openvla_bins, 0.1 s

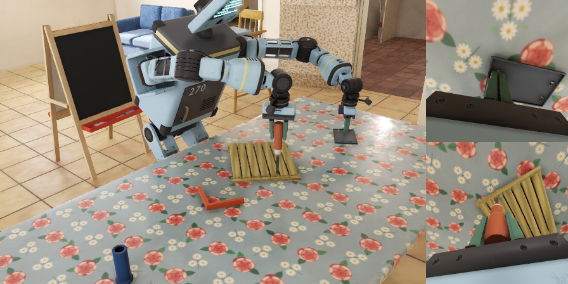R 236 -22 1515, 4 90 44, -96 -8 26, 34. L 615 -59 1932, 2 90 43, -19 43 -88, 2. Base. Camera 810, -4 -90 -43

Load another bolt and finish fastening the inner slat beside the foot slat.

128 128 128 128 128 128 0 128 128 128 128 128 128 13 128 128 128
